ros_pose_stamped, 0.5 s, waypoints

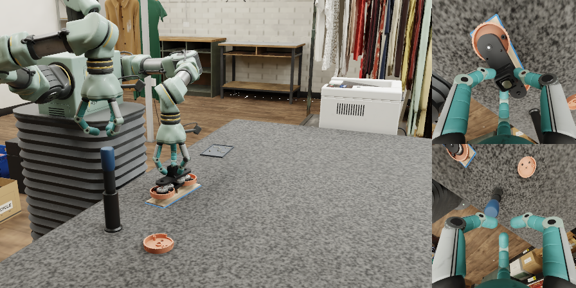R 450 -437 270, 0 0 -100, 17 -99 0, 25, tips 0 -21 133, 18 10 133, -18 10 132. L 471 -149 84, 1 0 -100, 99 -14 1, 35, tips 0 27 147, 21 -13 147, -22 -13 147. Base. Camera 1090 -1254 555, -37 88 -30, 92 39 0
right_pose: {position: {x: 0.4504, y: -0.4373, z: 0.2699}, orientation: {x: 0.996, y: 0.085, z: -0.001, w: 0.000}}
right_gripper: {position: 0.0252}
right_thumb: {thumb_x: 0.0000, thumb_y: -0.0205, thumb_z: 0.1326}
right_index: {index_x: 0.0179, index_y: 0.0103, index_z: 0.1329}
right_middle: {middle_x: -0.0180, middle_y: 0.0099, middle_z: 0.1322}
left_pose: {position: {x: 0.4711, y: -0.1487, z: 0.0843}, orientation: {x: 0.756, y: 0.655, z: 0.002, w: 0.004}}
left_gripper: {position: 0.0354}
left_thumb: {thumb_x: 0.0000, thumb_y: 0.0273, thumb_z: 0.1465}
left_index: {index_x: 0.0211, index_y: -0.0126, index_z: 0.1466}
left_middle: {middle_x: -0.0219, middle_y: -0.0126, middle_z: 0.1467}
base: {forward: 0.0000, left: 0.0000, turn_left: 0.000}

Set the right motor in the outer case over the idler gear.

right_pose: {position: {x: 0.4505, y: -0.4372, z: 0.2699}, orientation: {x: 0.996, y: 0.085, z: -0.001, w: 0.000}}
right_thumb: {thumb_x: 0.0000, thumb_y: -0.0201, thumb_z: 0.1326}
right_index: {index_x: 0.0182, index_y: 0.0102, index_z: 0.1329}
right_middle: {middle_x: -0.0181, middle_y: 0.0100, middle_z: 0.1321}
left_pose: {position: {x: 0.4711, y: -0.1491, z: 0.0754}, orientation: {x: 0.753, y: 0.658, z: 0.006, w: 0.006}}
left_gripper: {position: 0.0213}
left_thumb: {thumb_x: 0.0000, thumb_y: 0.0198, thumb_z: 0.1440}
left_index: {index_x: 0.0120, index_y: -0.0066, index_z: 0.1424}
left_middle: {middle_x: -0.0128, middle_y: -0.0066, middle_z: 0.1427}
base: {forward: 0.0000, left: 0.0008, turn_left: 0.000}
